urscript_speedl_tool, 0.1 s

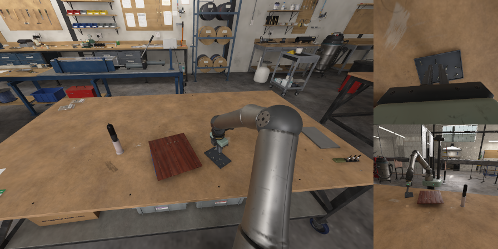R 200 640 604, 18 98 10, 47 0 -88, 13. Base. Camera 1455, 0 60 80, 100 0 0

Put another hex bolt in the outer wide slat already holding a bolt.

speedl(in_tool([-0.016, -0.008, 0.077, 0.00, 0.00, 0.00]), a=5)
rq_move(225)
set_base([0.000, 0.000, 0.00])
